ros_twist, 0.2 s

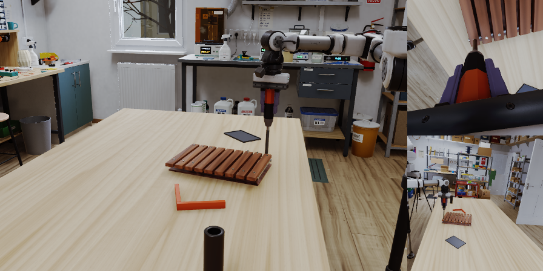R 574 -239 206, 0 0 -100, 97 -23 0, 31. Base. Camera 604 1042 494, 14 -95 -29, -99 -15 1

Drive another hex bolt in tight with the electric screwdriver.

twist: {linear: {x: 0.061, y: -0.021, z: 0.053}, angular: {x: 0.00, y: 0.00, z: 0.00}}
gripper: {position: 0.000}
cmd_vel: {linear: {x: 0.000, y: 0.000}, angular: {z: 0.00}}
